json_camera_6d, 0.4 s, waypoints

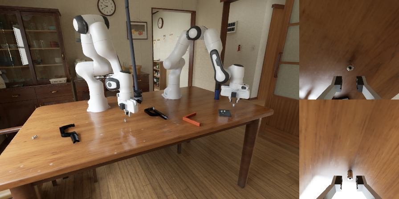R -143 96 1058, 3 95 30, 63 22 -75, 26. L 675 9 1259, 7 93 35, 80 16 -58, 26. Camera 1218, -3 -95 -30
{"right": {"position": [-0.143, 0.096, 1.058], "rotation": [0.779, -0.208, 0.592, 0.627, 0.219, -0.748], "gripper": 0.026}, "left": {"position": [0.675, 0.009, 1.259], "rotation": [0.597, -0.321, 0.735, 0.799, 0.160, -0.580], "gripper": 0.026}}

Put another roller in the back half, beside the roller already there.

{"right": {"position": [-0.159, 0.101, 1.044], "rotation": [0.727, -0.222, 0.650, 0.686, 0.203, -0.698], "gripper": 0.026}, "left": {"position": [0.675, 0.009, 1.259], "rotation": [0.597, -0.320, 0.735, 0.799, 0.160, -0.580], "gripper": 0.026}}
